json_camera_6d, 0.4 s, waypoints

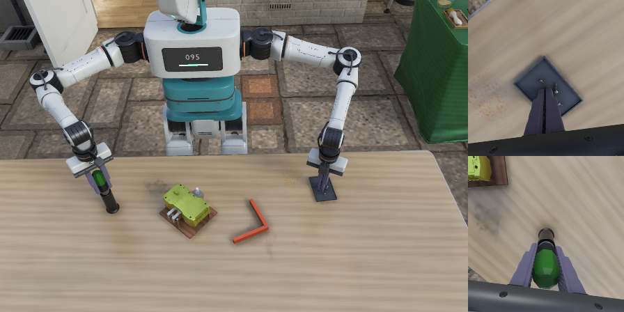R -450 106 1318, 3 66 75, -80 47 -38, 32. L 326 115 1439, 3 67 75, 90 31 -31, 2. Base. Camera 1173, -3 -67 -75
{"right": {"position": [-0.450, 0.106, 1.318], "rotation": [0.600, 0.585, -0.545, -0.799, 0.466, -0.380], "gripper": 0.032}, "left": {"position": [0.326, 0.115, 1.439], "rotation": [0.441, -0.677, 0.589, 0.897, 0.313, -0.311], "gripper": 0.002}, "base": [0.000, 0.000, 0.000]}

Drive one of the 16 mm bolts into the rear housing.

{"right": {"position": [-0.451, 0.097, 1.310], "rotation": [0.600, 0.586, -0.545, -0.799, 0.465, -0.381], "gripper": 0.000}, "left": {"position": [0.325, 0.107, 1.433], "rotation": [0.440, -0.679, 0.587, 0.897, 0.313, -0.310], "gripper": 0.002}, "base": [0.000, 0.000, 0.000]}
